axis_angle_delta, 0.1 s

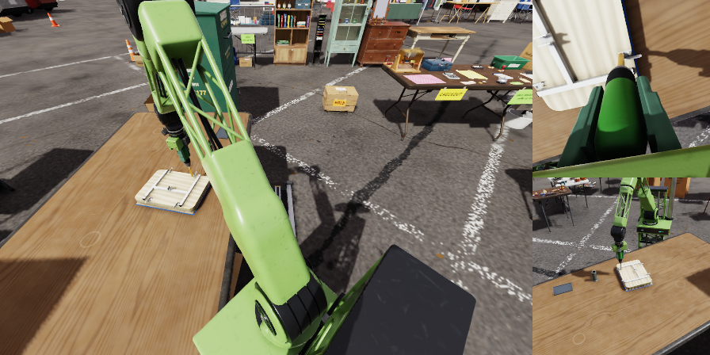R 814 -108 166, -1 0 -100, 56 -83 0, 33. Base. Camera -2 138 790, 51 -49 -71, -70 -72 0

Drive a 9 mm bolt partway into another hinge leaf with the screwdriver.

position: 0.0 0.0 0.1; rotation: 0.52 -0.85 -0.02 0.4; gripper: 0.0
